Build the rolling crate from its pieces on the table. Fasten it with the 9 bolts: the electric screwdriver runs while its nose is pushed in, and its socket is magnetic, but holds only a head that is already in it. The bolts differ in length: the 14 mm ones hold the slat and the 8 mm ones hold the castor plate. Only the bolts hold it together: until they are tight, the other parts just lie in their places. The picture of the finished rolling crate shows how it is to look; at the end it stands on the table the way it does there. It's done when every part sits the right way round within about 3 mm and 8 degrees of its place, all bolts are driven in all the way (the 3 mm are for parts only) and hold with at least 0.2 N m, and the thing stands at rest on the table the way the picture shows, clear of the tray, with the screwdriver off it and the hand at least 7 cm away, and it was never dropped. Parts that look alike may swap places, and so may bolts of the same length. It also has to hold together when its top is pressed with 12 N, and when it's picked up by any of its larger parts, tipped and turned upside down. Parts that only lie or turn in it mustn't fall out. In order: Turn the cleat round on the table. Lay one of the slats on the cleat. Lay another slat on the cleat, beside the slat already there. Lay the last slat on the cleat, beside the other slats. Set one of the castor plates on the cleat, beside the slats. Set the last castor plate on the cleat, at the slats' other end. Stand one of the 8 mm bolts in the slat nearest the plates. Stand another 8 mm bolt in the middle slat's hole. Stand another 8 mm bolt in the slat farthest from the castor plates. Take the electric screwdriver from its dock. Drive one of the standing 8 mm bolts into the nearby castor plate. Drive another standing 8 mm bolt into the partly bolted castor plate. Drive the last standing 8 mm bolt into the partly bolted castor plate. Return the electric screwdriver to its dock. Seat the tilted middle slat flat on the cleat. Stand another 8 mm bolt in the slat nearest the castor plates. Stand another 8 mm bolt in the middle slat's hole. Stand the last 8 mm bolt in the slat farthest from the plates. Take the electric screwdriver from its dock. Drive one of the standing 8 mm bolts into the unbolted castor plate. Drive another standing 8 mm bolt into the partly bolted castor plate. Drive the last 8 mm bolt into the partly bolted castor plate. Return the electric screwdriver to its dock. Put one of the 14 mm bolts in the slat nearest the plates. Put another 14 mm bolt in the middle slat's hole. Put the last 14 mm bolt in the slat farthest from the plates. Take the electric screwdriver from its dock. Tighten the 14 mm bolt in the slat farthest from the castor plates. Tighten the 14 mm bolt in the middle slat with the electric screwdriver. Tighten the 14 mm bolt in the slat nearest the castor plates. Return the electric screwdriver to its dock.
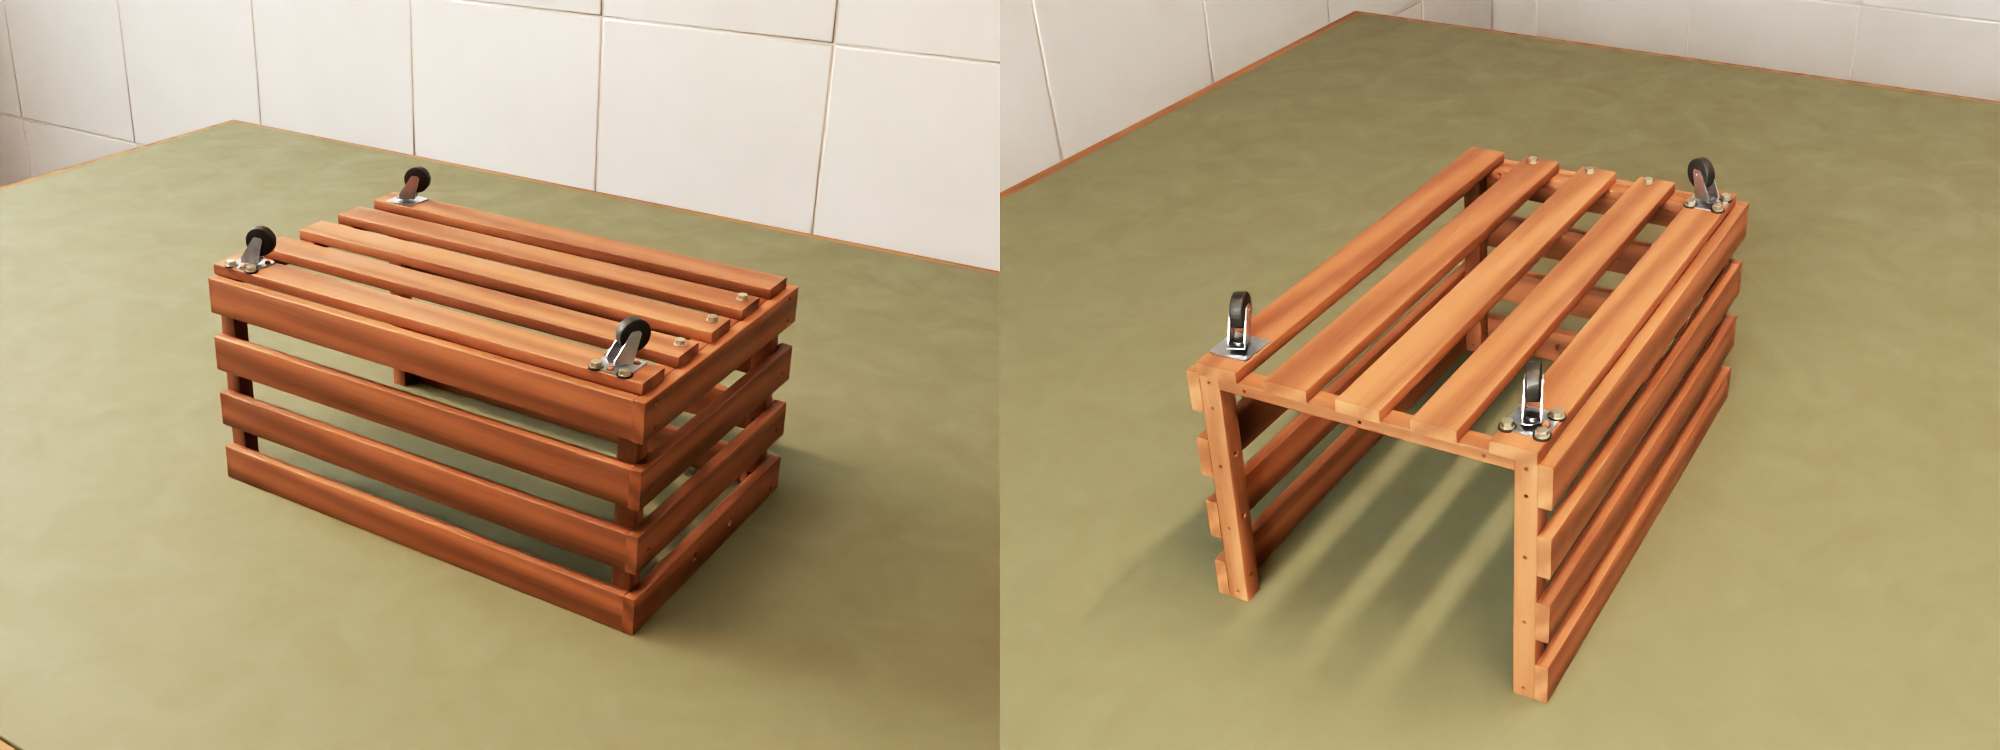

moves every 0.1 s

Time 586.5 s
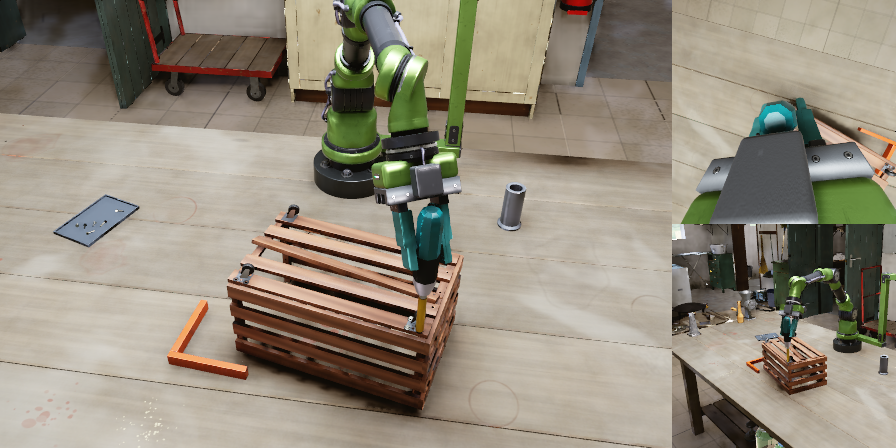C538 R525633401515586451405500470034e507587506

hold
R500508500
hold
hold
hold
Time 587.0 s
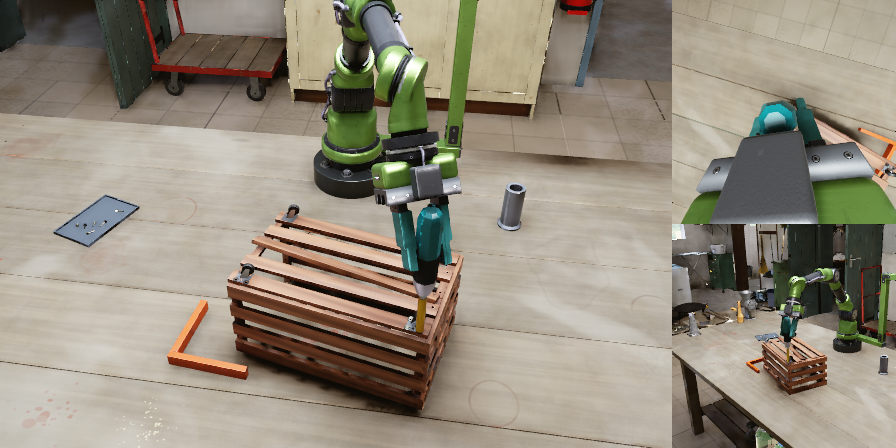C538 R525633401515586451405500470034e506586506

R500508499
hold
hold
hold
hold
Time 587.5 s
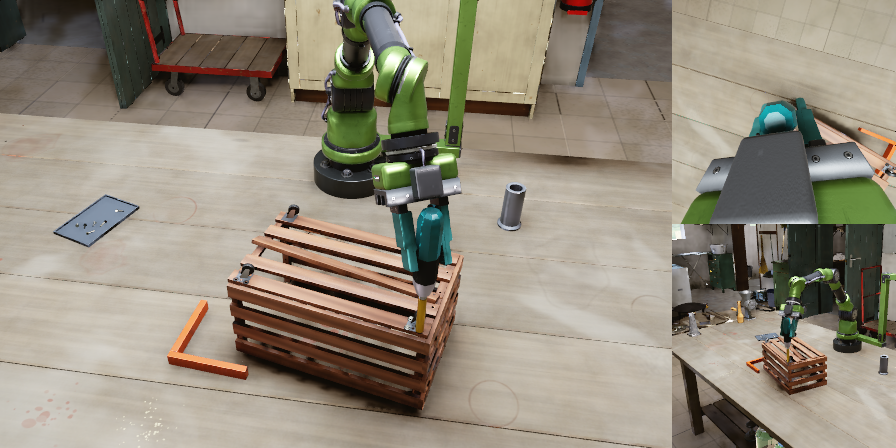C538 R525633400515586451405500470034e507587506

R500508500
hold
hold
hold
hold
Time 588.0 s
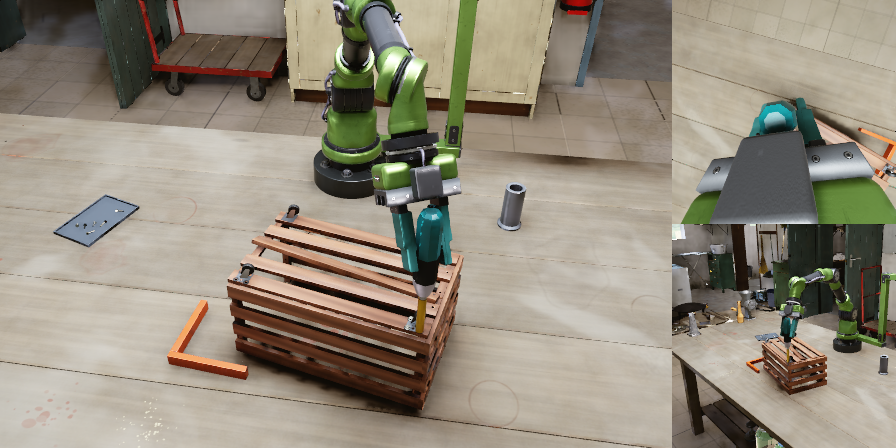C538 R525633401515586451405500470034e506586506

hold
hold
hold
hold
hold
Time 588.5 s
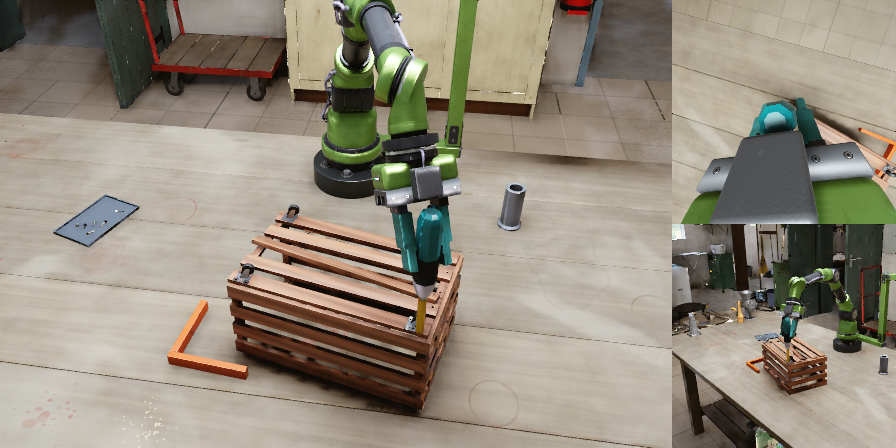C538 R525633401515586451405500470034e506586506

hold
hold
hold
hold
hold
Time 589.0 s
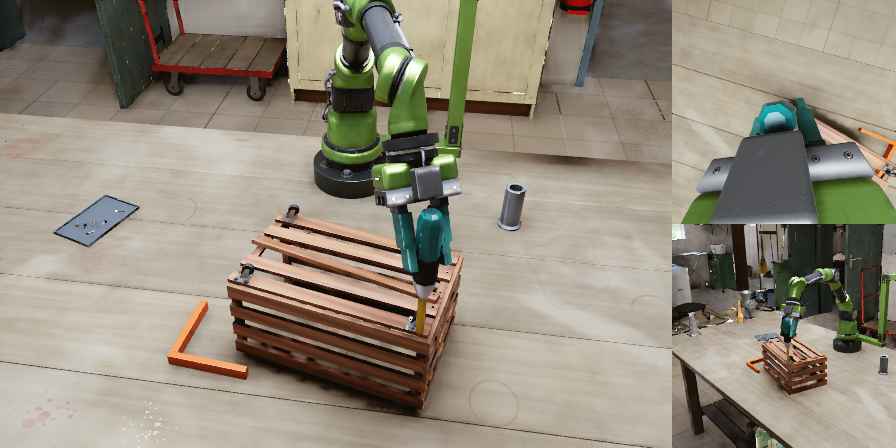C538 R525633401515586451405500470034e506587506

hold
hold
R500508499
hold
hold
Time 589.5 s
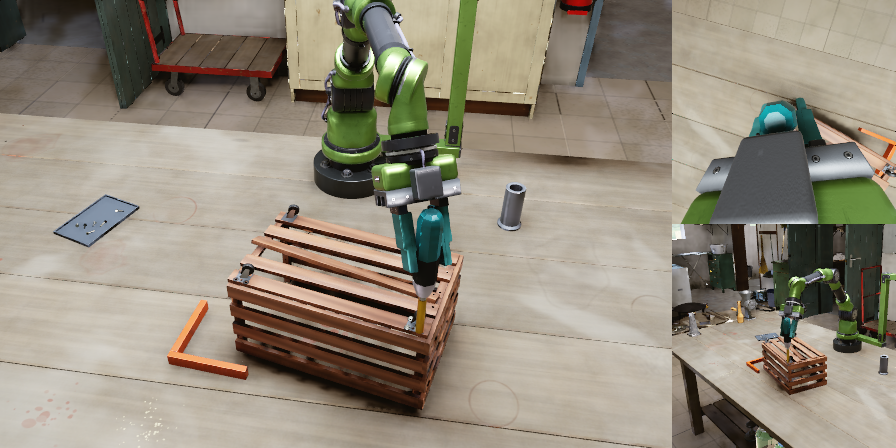C538 R525633400515586451405500470034e507587506

hold
hold
R500507500
hold
hold
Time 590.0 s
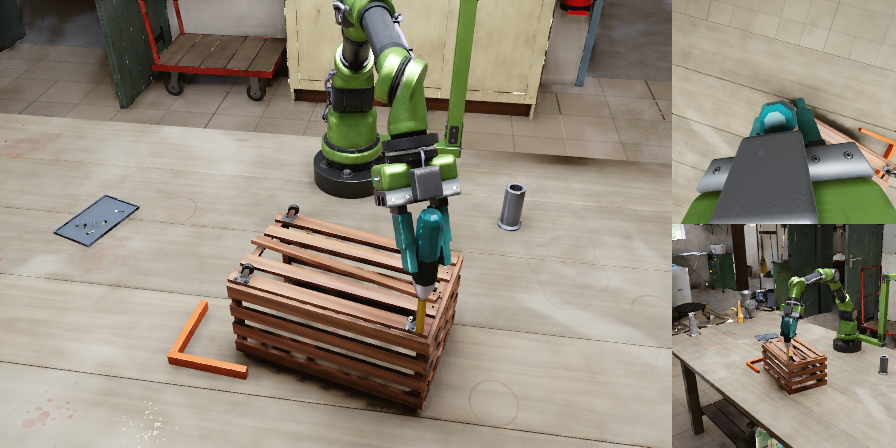C538 R525633400515586451405500470034e506587506

hold
hold
hold
hold
hold
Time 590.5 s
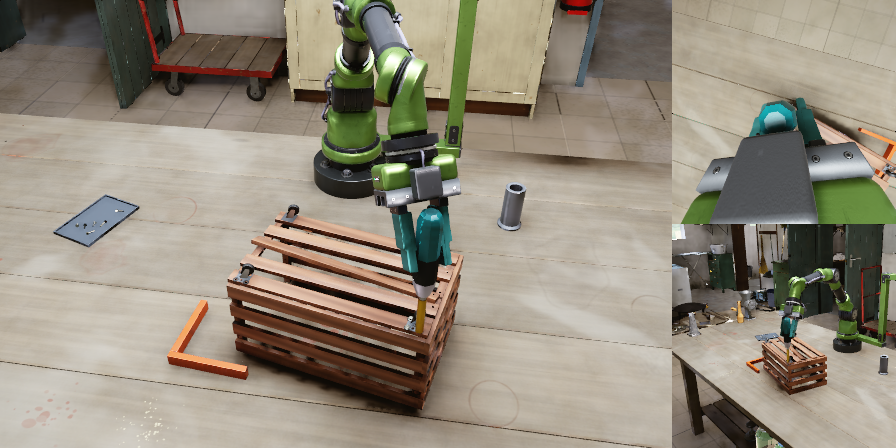C538 R525633400515586451405500470034e506587506

hold
hold
hold
hold
R501504499
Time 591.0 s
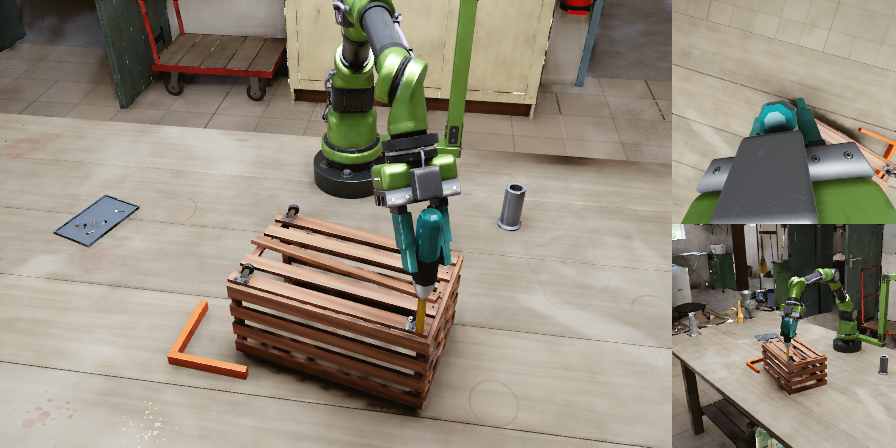C538 R525633400515586451405500470034e506587506

R501501499
R500500499
R500499500
R505501500500500504500
R512501501499500510500
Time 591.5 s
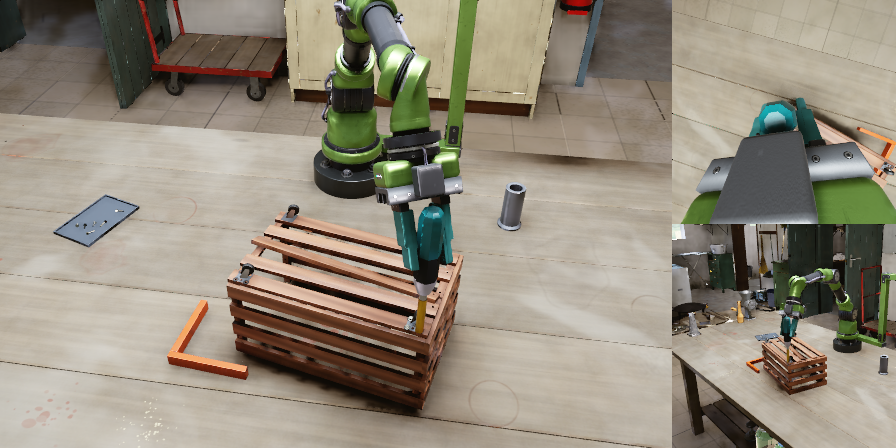C538 R526632400513587452405497470034e508587505

R515502502499500513500
R515503502499500514500
R516504501499500515500
R516504501499500515500
R513503501499500512500
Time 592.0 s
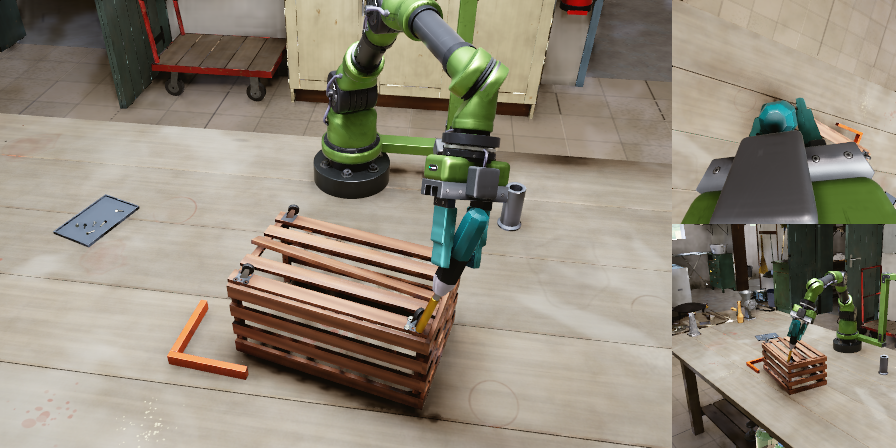C538 R533634401490586449408472471034e520589505

R510502501499500509500
R506499501499500505500
R502495500
R500493500
R500492500
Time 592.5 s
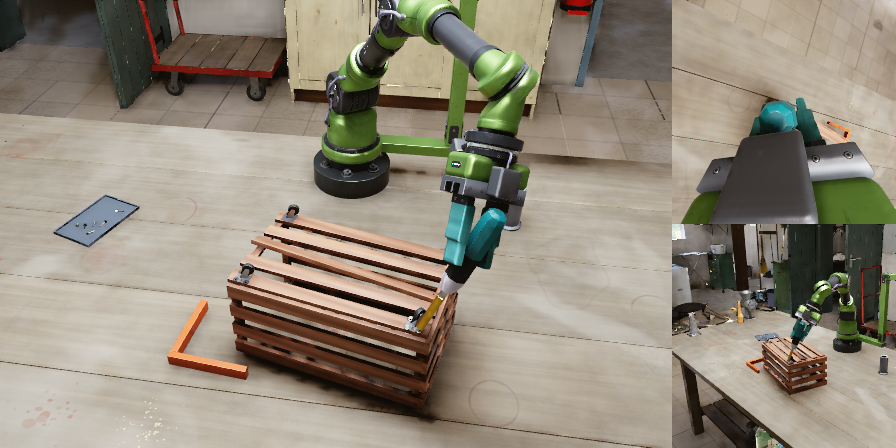C538 R537633402480583448412461472034e524591505

hold
R500497500
hold
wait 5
R500499501500500501500
hold
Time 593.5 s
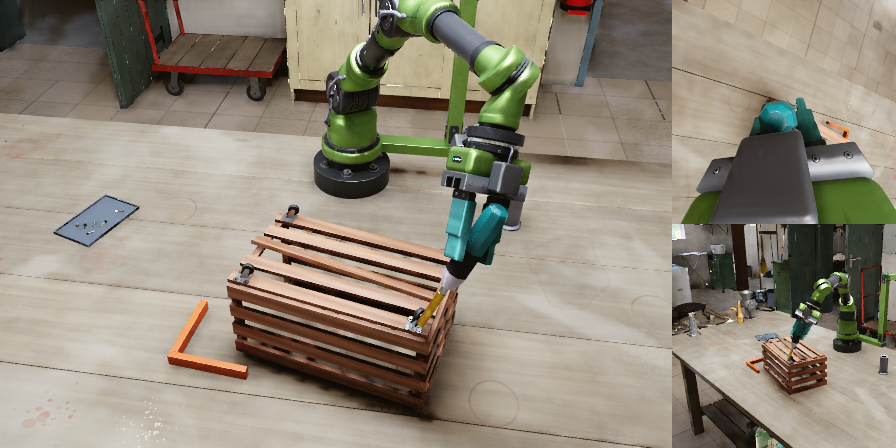C538 R537632402479583448413461472034e524591505

hold
hold
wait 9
R500498500
R501495500
R503490502500499500500
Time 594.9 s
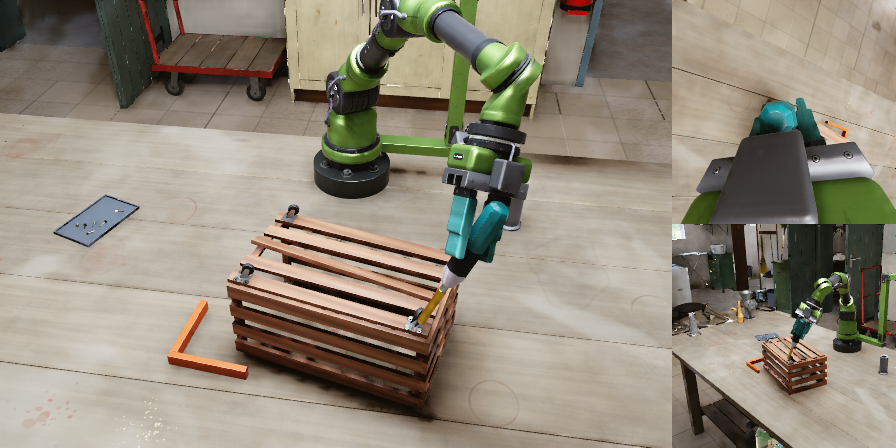C538 R537630402479583448413460472034e524591505

R504485507501497499500
R507483515503495498500
R512484525505492498500
R517488535506490497500
R520492542506489496500
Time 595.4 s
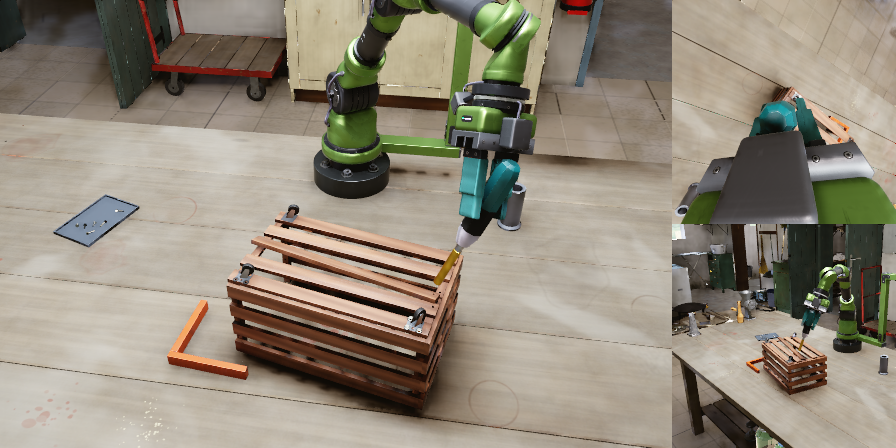C538 R544623415490587452416467457034e522584512

R522495547506489496500
R523496549505489497500
R524498549505489496500
R523500548505490496500
R522502548504490496500
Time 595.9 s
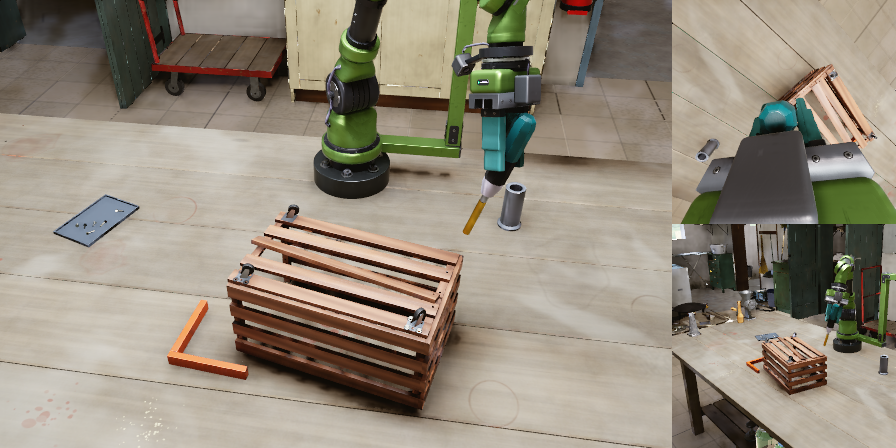C538 R556622442506592460425477438034e515574531

R522503549504489496500
R521503549504489496500
R521503549503490495500
R521505549503490495500
R521508548503489496500
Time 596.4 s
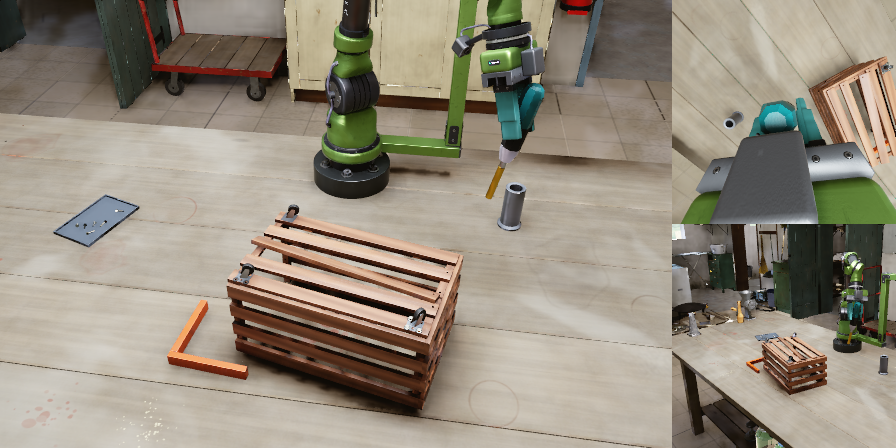C538 R567625469521592468438487422034e508570548

R520510547502489495500
R521510548502490495500
R520510548502490495500
R520511547502489494500
R520514546501488493500
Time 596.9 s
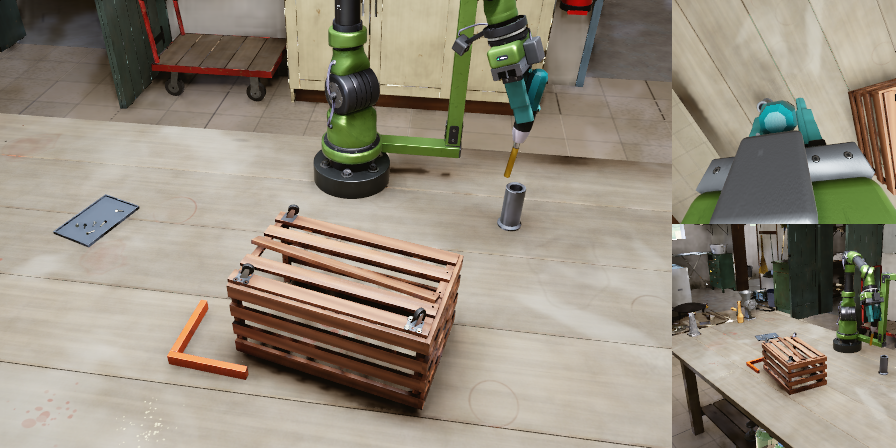C538 R578632496536590477455495411034e501570560

R519517544500488493500
R516519536500490494500
R511523522500493496500
R506524511501496498500
R502519504501498499500
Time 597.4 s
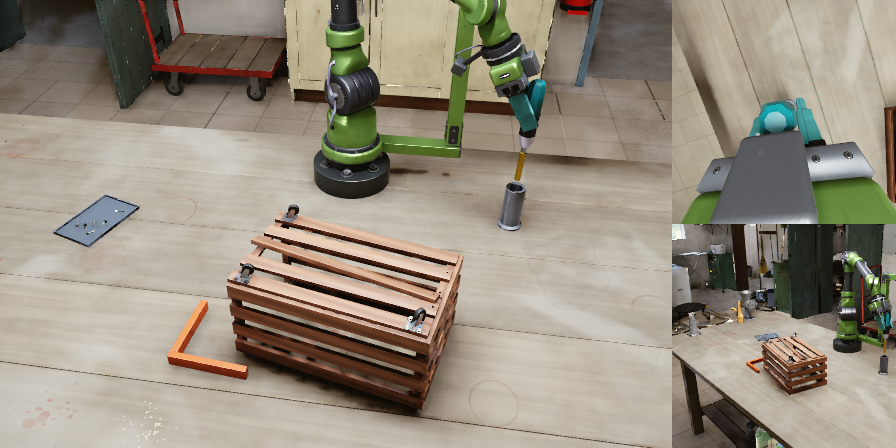C538 R584643510546587483468499405034e498570563

R499511500
R499504500
hold
hold
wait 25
R500501499
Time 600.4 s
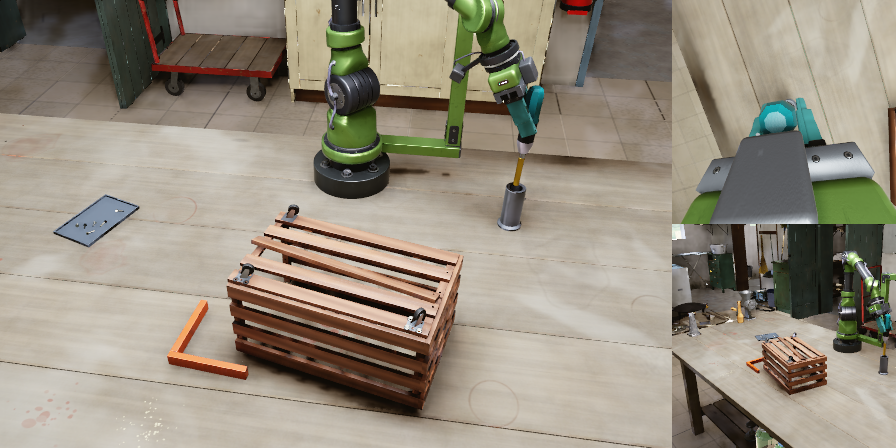C538 R584646510546587484469499405034e498570562

R500504499
R500508500
R500512501
R499516501
R499520500
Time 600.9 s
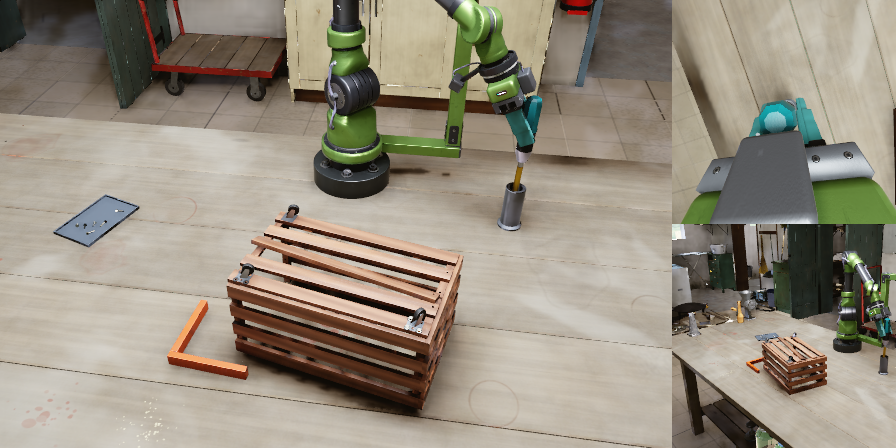C538 R584652510547587484469499405034e500570561

R499523500
R500525500
R500524500
R500521500
R500516500
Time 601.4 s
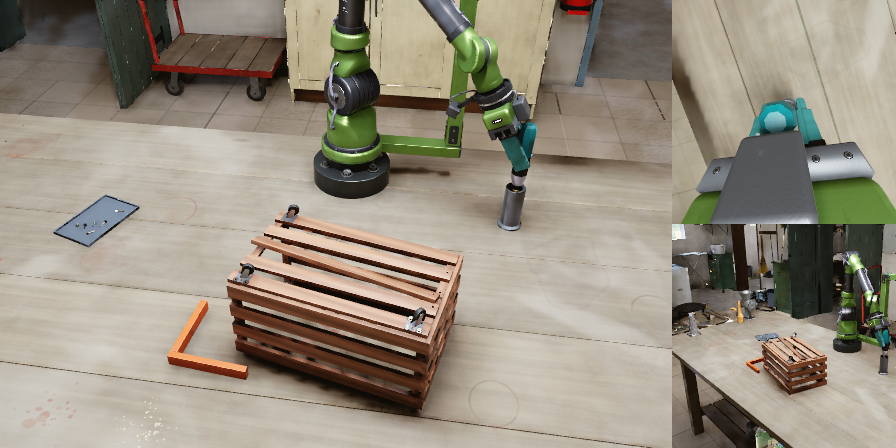C538 R584666510547587484469499405034e506570554

R500512500
R499508500
R499504500500500500518
R500503500
hold
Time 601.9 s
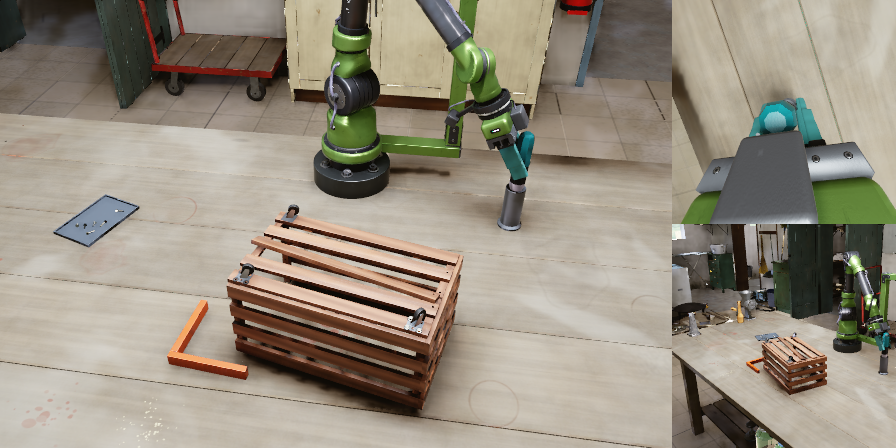C538 R584669510547587484469500405034e507570552

hold
hold
hold
R500500500
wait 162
R499498500
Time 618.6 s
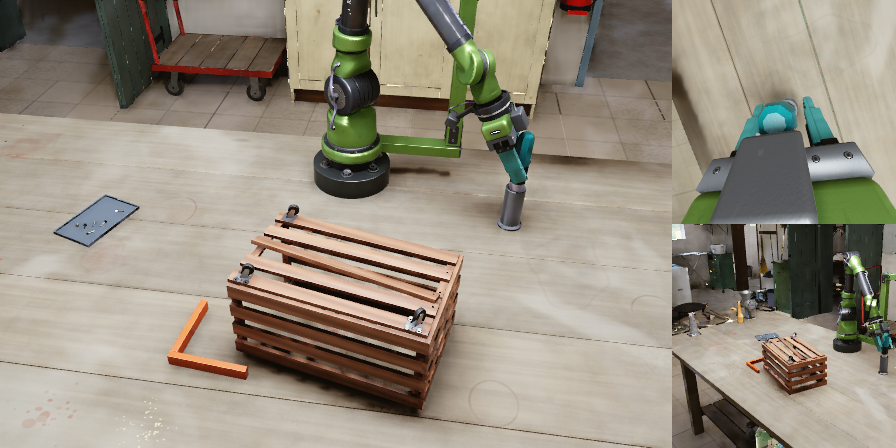C538 R584670510547587484469500405052e508570552

R497494501
R495490502
R492487503
R491485503
R491484503
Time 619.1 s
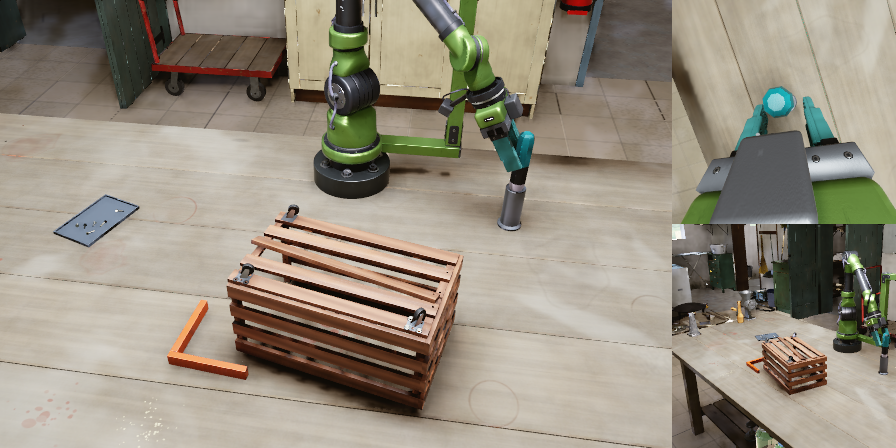C538 R581663511547587484469499405052e502570558

R493482503
R496478502
R498473499500500500480
R498466497500500501500
R497460494500501502500
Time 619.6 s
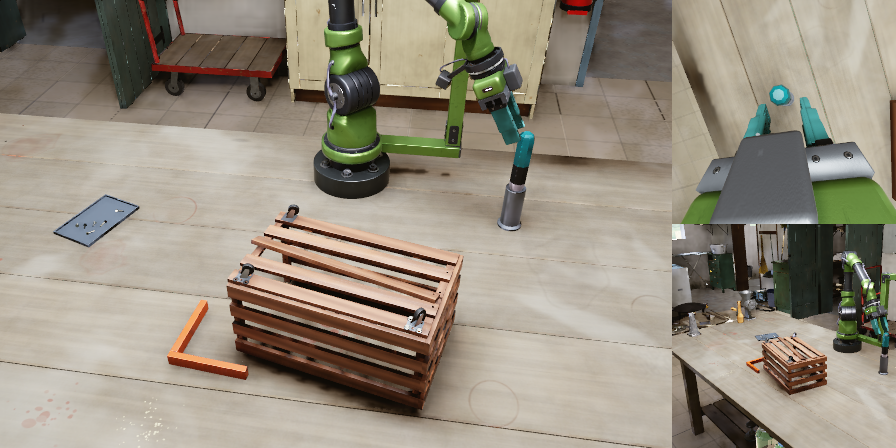C538 R578648511546587484468499405037e496571566

R496454490500501503500
R493453485500501504500
R490456478499502506500
R486462471499502507500
R479471464500502507500
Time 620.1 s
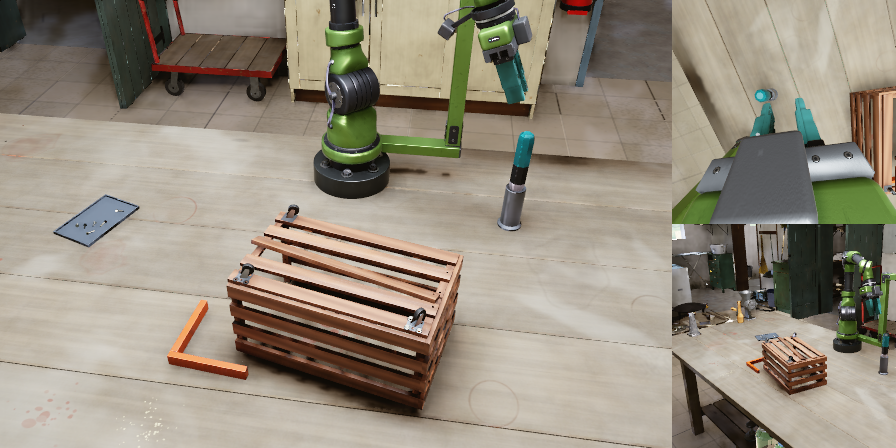C538 R572624499536591481465494406032e497571566

R474480459500503507500
R471489457499503508500
R468497456499503508500
R465503458499503507500
R464508461499502507500
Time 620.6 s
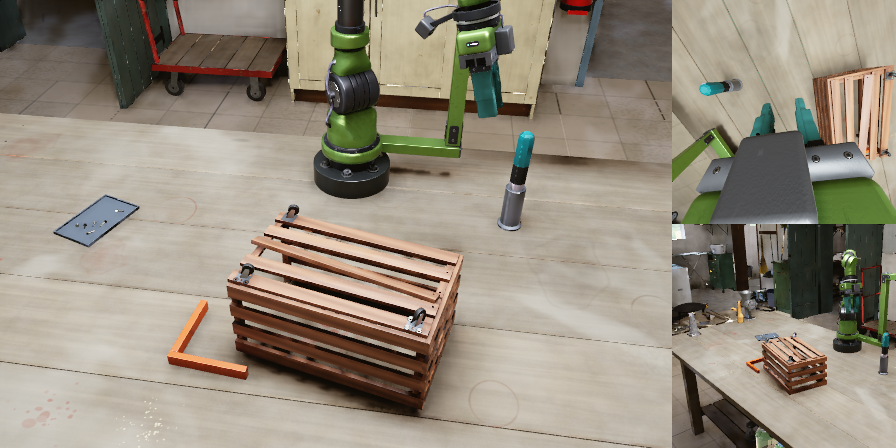C538 R555621475521595479461488409032e503570555

R463513463499502507500
R462517465499503507500
R461518467498503507500
R460520469498502507500
R459522470499502506500
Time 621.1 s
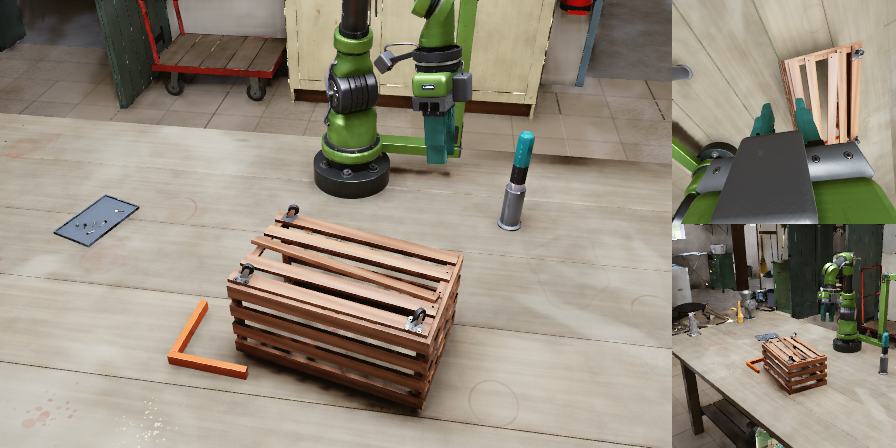C538 R533631456508597476459481410032e506570545

R459524472499503506500
R459524474498503507500
R459525475498502507500
R458527477499502506500
R459528480499503506500
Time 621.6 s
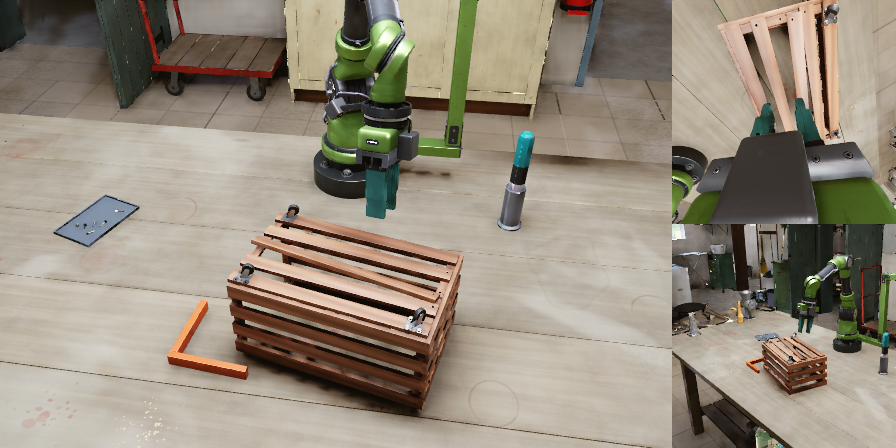C538 R510645442496597475458475413032e508573533

R463527483498503507500
R471526486498502506500
R481524490499501504500
R489521494
R495515497e505503493
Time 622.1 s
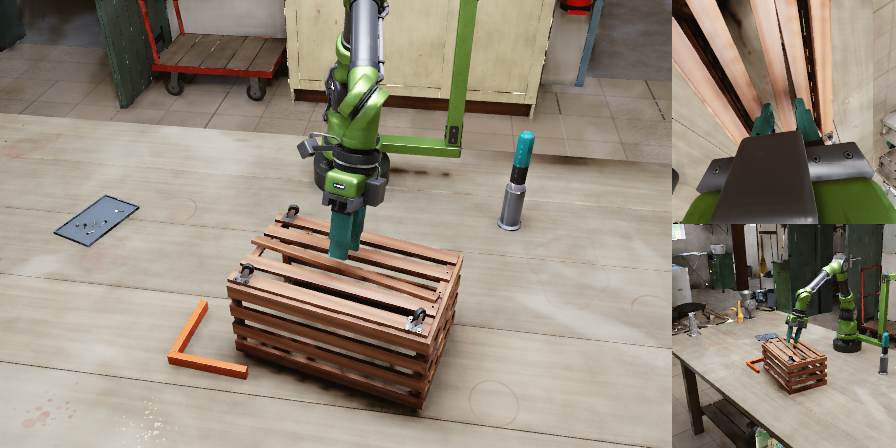C538 R498658436488596473458471414032e507576524

R499509498500500501500
hold
hold
hold
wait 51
R500501500
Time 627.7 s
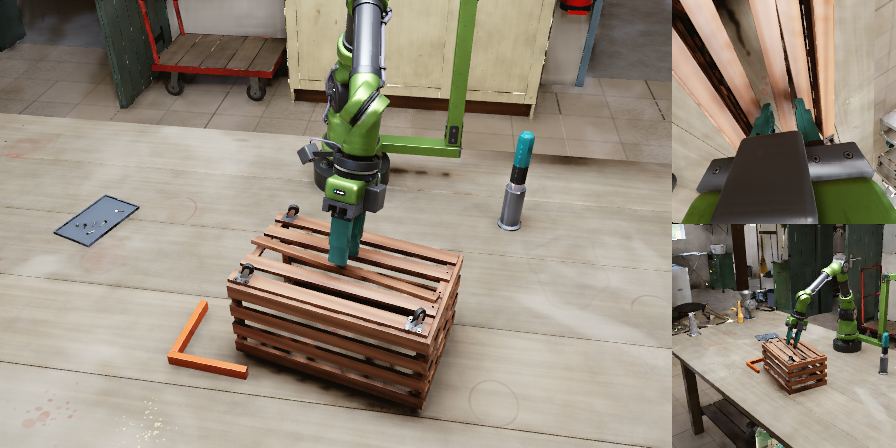C538 R499660435487595473458470414032e509576523

R500503499
R500505499
R499507498
R499508497
R499507498
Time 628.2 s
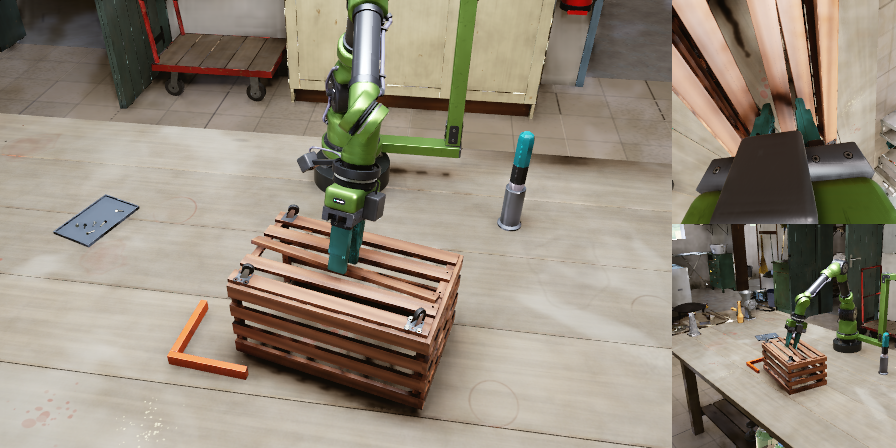C538 R498663434487595473458470414032e509577521

R499505499
hold
hold
R500500500500500500468
hold
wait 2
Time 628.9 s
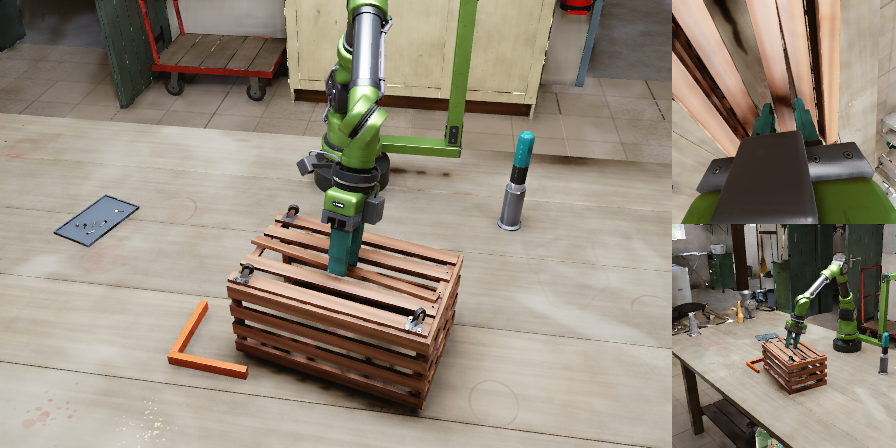C538 R498664434487595473458470414024e509577521

hold
hold
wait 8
R500497500
R500494500
R500494500502500499500
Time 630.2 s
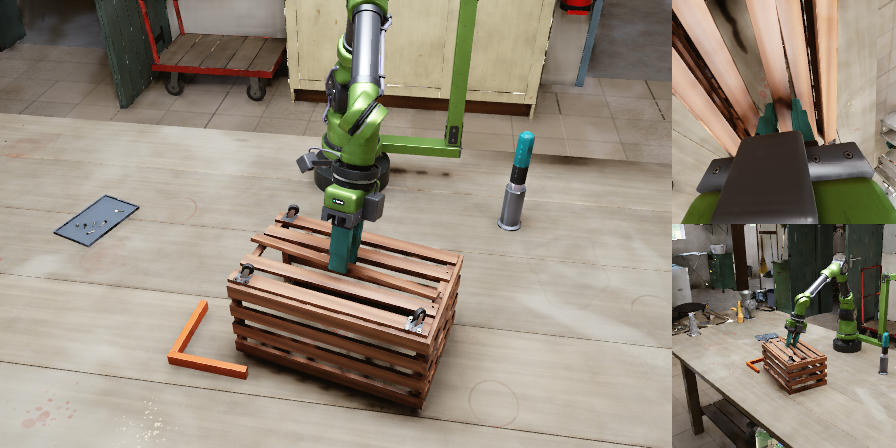C538 R498662434487596473458470414023e509577521

R501495501505499498500
R502497501507497496500
R503499501509497495500
R503500501511497494500
R503500501511497495500
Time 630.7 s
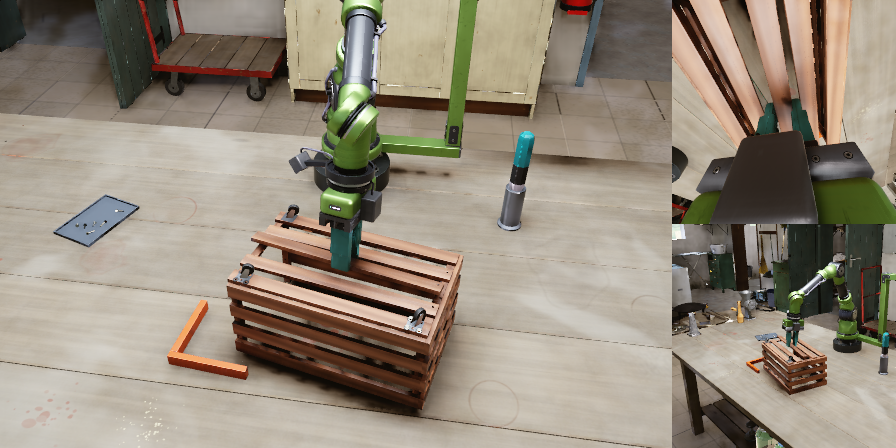C538 R499661435496599490461489409023e508580516

R502500501509497496500
R502500501507497496500
R501502501505498497500
R500504500503500499500
R500504500
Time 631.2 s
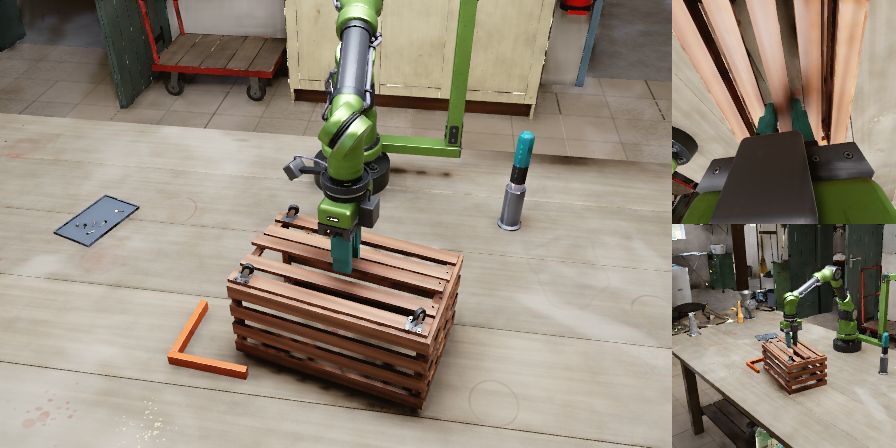C538 R500662435501600500463500407023e506584510

hold
hold
hold
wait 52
R501502499
R501504499
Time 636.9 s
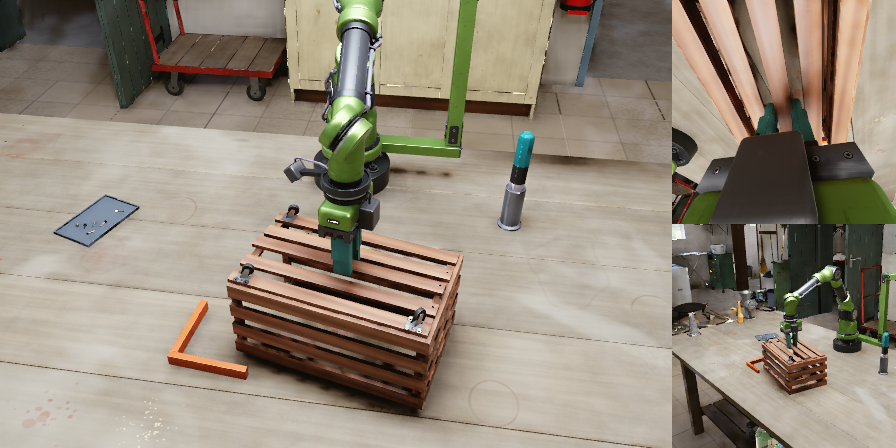C538 R500663435501600500463500407023e506584510

R501503500501499500500
R501502500
R500502499500500500500
R500502500
R500502500
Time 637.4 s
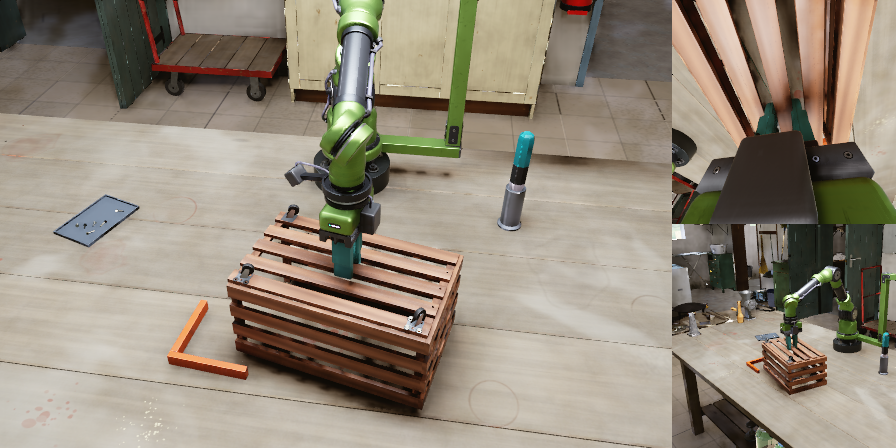C538 R500665435501600501463501407023e506584509

R500502500
R500503500
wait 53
R500503500500500500515
R500503500500500500505
hold
hold
hold
hold
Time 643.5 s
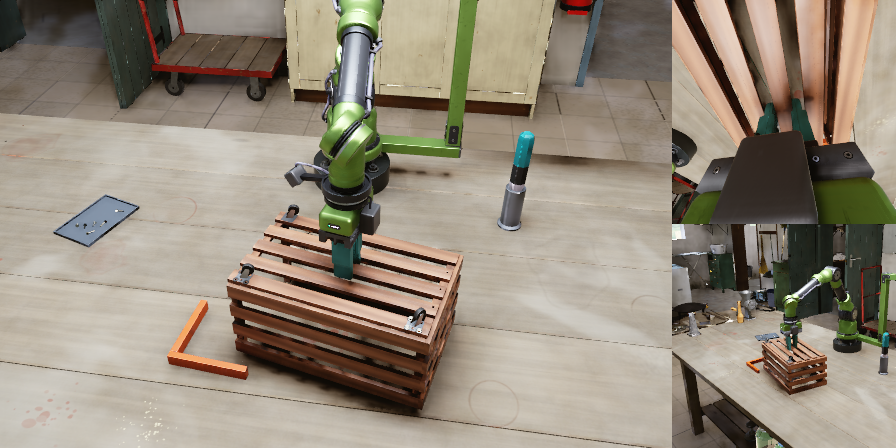C538 R500665435501600501463501407023e506584509

hold
hold
hold
hold
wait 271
R500498500
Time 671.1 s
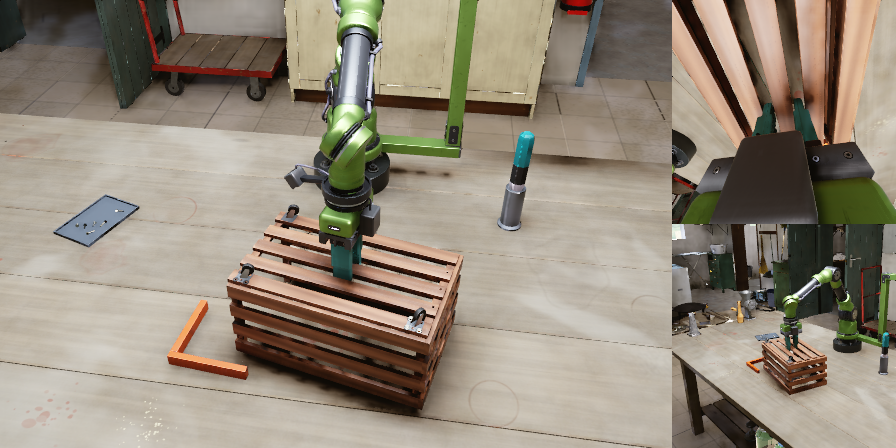C538 R500666435501600501463501407028e506585508

R500495501
R500492501
R501490500
R499486501500502500500
R495483503500505500489
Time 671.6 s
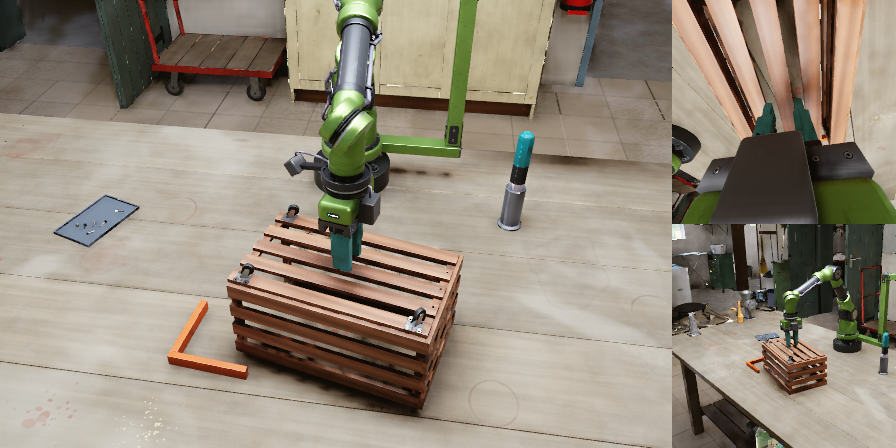C538 R500660436501600501461501408028e506583510

R486481507500511500500
R477481512500518500500
R468483518501523500500
R460487523501526500500
R455491526501527500500
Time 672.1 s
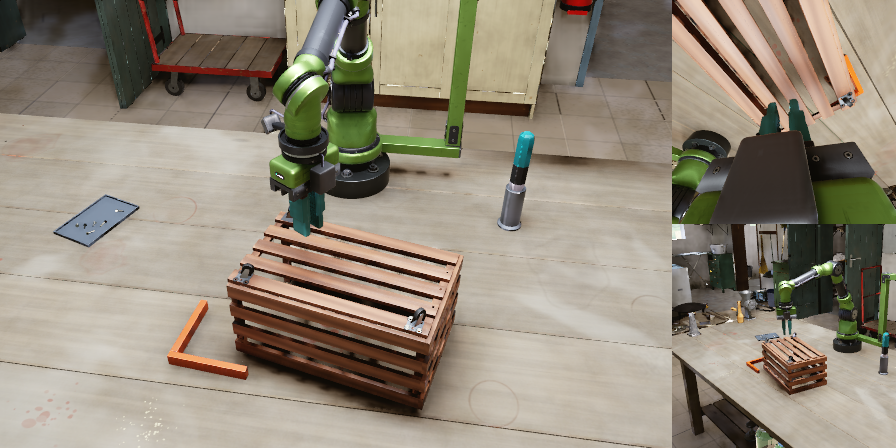C538 R483651445501600501428501430017e503579517

R454495526501526501500
R455499526501525501500
R455501525500524500500
R454502524500524500500
R452503525501524501500
